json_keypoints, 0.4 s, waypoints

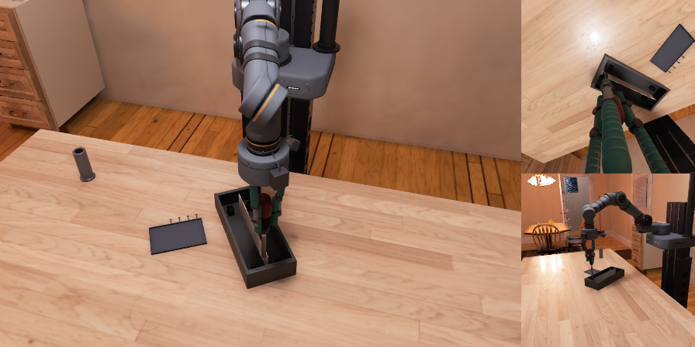R 659 150 202, 1 0 -100, 25 -97 0, 32. Base. Camera 1294 323 886, -74 -21 -64, -27 96 -1
{"arm": {"points": [657.6, 149.6, 322.4, 652.3, 175.0, 202.4, 665.4, 125.0, 202.3]}, "base": [0.0, 0.0, 0.000]}

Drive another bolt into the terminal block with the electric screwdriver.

{"arm": {"points": [659.7, 150.5, 290.3, 659.2, 161.1, 170.3, 664.3, 141.8, 170.3]}, "base": [0.0, -0.1, 0.000]}
